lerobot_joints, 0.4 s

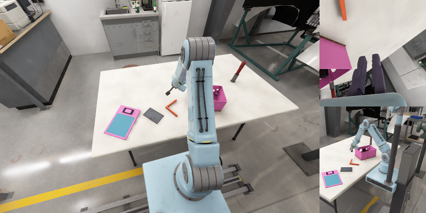R joints 10 43 -1 106 -17 -5 51, 661 -118 948, 56 -10 -82, 58 76 30, 11. Torso joints 586. Base. Camera 14 166 1568, 61 -16 -78, -25 -97 0
{"j1.pos": 10.4, "j2.pos": 43.4, "j3.pos": -1.4, "j4.pos": 106.4, "j5.pos": -16.6, "j6.pos": -5.3, "j7.pos": 50.9, "grip.pos": 16, "t1.pos": 586.1, "forward.pos": 0.0, "left.pos": 0.0, "turn_left.pos": 0.0}

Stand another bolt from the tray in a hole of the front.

{"j1.pos": -4.1, "j2.pos": 44.9, "j3.pos": -16.7, "j4.pos": 113.7, "j5.pos": -24.8, "j6.pos": -18.2, "j7.pos": 42.1, "grip.pos": 16, "t1.pos": 586.2, "forward.pos": 0.0, "left.pos": 0.0, "turn_left.pos": 0.0}
